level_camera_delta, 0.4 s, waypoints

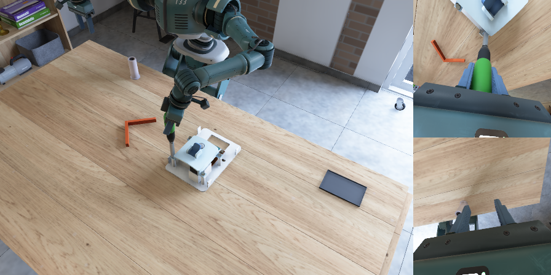R -523 761 1318, 1 100 0, -81 1 58, 53. L -128 802 763, -35 94 4, -9 0 -100, 34. Base. Camera 1027, 0 75 66, 100 0 0

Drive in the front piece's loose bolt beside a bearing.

R500500499500501500500 L500514500500500499466 B500500500
